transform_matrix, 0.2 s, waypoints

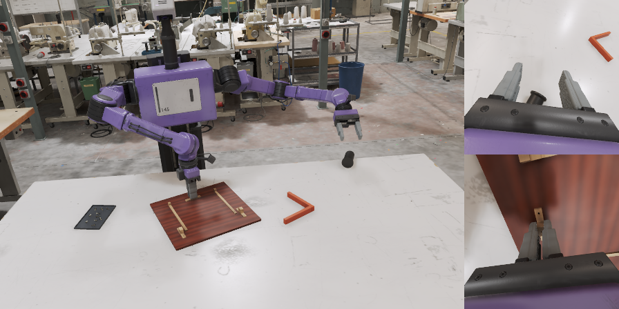R 508 -22 789, 0 0 -100, 98 21 0, 10. L 474 647 901, 85 -19 -50, -22 -98 0, 62. Base. Camera 1814 -126 1562, -88 18 -43, 23 97 -7
right matrix: -0.214 0.977 0.003 0.508 0.977 0.214 -0.004 -0.022 -0.004 0.002 -1.000 0.789; gripper: 0.010
left matrix: 0.488 -0.218 0.845 0.474 -0.109 -0.976 -0.189 0.647 0.866 0.000 -0.500 0.901; gripper: 0.062
base: 0.000 0.000 0.000

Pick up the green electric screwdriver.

right matrix: -0.214 0.977 0.003 0.508 0.977 0.214 -0.005 -0.022 -0.005 0.002 -1.000 0.788; gripper: 0.025
left matrix: 0.486 -0.218 0.846 0.474 -0.110 -0.976 -0.189 0.647 0.867 -0.002 -0.499 0.901
